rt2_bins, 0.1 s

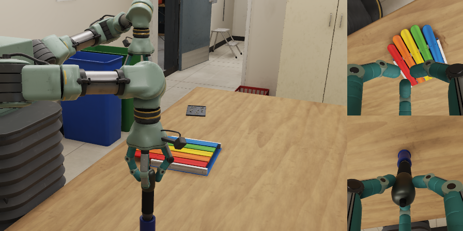R 607 -97 958, 1 -1 -100, -67 -74 0, 28, tips 0 -24 144, 18 10 143, -19 11 143. L 331 435 1052, 0 0 -100, -9 100 0, 16, tips 0 16 133, 14 -8 133, -14 -8 133. Base. Camera 962 -856 1421, -34 88 -34, 93 37 2

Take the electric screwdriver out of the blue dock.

0 128 128 138 128 128 128 230 128 128 128 128 128 128 129 128 127 128 128 128 128 128 128 226 128 128 128 128 128 128 128 128 128 128 128 128
